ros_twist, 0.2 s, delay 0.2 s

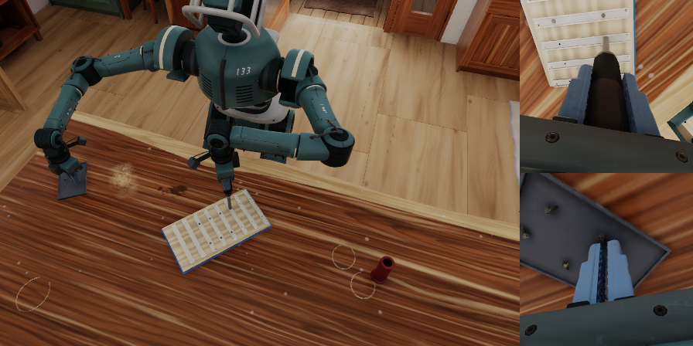R 455 -465 26, 0 0 -100, 19 98 0, 5. L 389 93 166, 0 -1 -100, -86 -50 0, 28. Base. Camera 978 407 1072, -57 -20 -80, -32 95 -1

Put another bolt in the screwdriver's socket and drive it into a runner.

right_twist: {linear: {x: 0.005, y: -0.009, z: -0.024}, angular: {x: 0.00, y: 0.00, z: 0.00}}
right_gripper: {position: 0.008}
left_twist: {linear: {x: 0.000, y: 0.000, z: 0.000}, angular: {x: 0.00, y: 0.00, z: 0.00}}
left_gripper: {position: 0.000}
cmd_vel: {linear: {x: 0.000, y: 0.000}, angular: {z: 0.00}}
